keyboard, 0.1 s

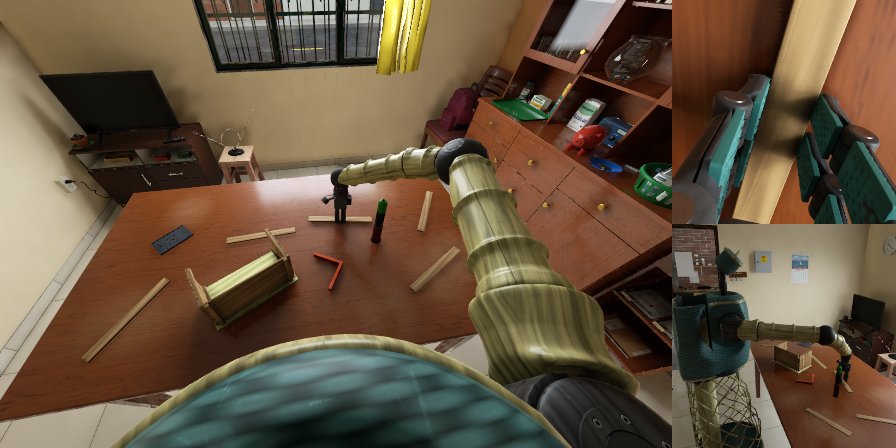R 20 812 782, 0 100 0, 1 0 100, 31. Base. Head -10 48. Camera 838, 0 74 67, 100 0 0

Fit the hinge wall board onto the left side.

> a4 r15 s6 x3
